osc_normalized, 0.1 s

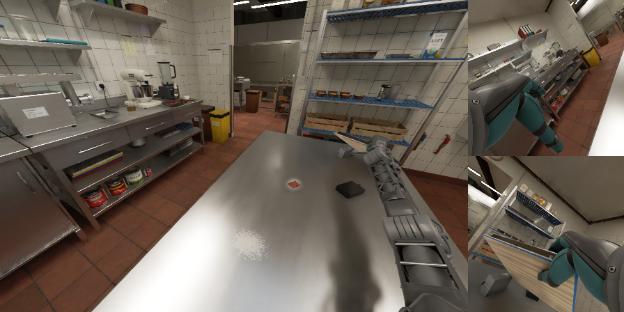R 224 -1111 951, 15 -78 -60, -3 -61 79, 19, tips 16 29 124, 21 65 126, 3 62 125, -13 58 122. L 568 239 899, 47 -17 -87, -80 32 -50, 96, tips 15 12 123, 22 -106 124, 4 -106 125, -12 -107 122. Base. Head -46 30. Camera 222 -65 1327, 60 -62 -50, -71 -70 0

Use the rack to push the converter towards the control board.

[0.000, 0.000, 0.000, 0.004, -0.002, -0.001, 0.92, 0.000, 0.000, 0.000, 0.000, 0.000, 0.000, 0.000, 0.000, 0.000, 0.000, 0.000, 0.000, 0.000, 0.000, 0.000, 0.000, 0.000, 0.000, -0.99, 0.000, 0.000, 0.000, 0.000, 0.000, 0.000, 0.000, 0.000, 0.000, 0.000, 0.000, 0.000, 0.000, 0.000, 0.000, 0.000, 0.000]
